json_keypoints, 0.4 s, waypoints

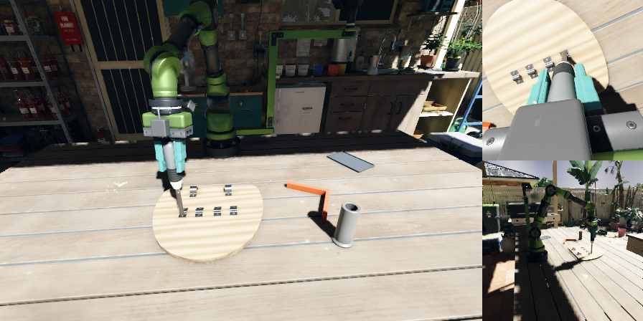R 439 -105 171, 16 -4 -99, -23 -97 0, 32. Camera 906 29 422, -88 5 -47, 7 100 -2
{"arm": {"points": [419.1, -100.5, 288.8, 444.8, -79.9, 170.5, 433.0, -130.3, 170.5]}}

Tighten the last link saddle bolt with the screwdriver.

{"arm": {"points": [421.9, -100.3, 288.9, 442.9, -95.0, 170.4, 438.2, -114.9, 170.5]}}
